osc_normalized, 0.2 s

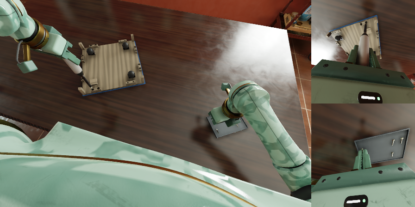R 377 -170 792, 0 0 -100, 55 -83 0, 3. L 378 397 968, 31 0 -95, 0 100 0, 30. Base. Camera 137 18 1321, 42 13 -90, 29 -96 0

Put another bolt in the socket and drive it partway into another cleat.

[0.000, 0.000, 0.000, 0.000, 0.000, 0.000, 0.90, 0.000, 0.000, -0.070, 0.000, 0.000, 0.000, 1.00, 0.000, 0.000, 0.000]
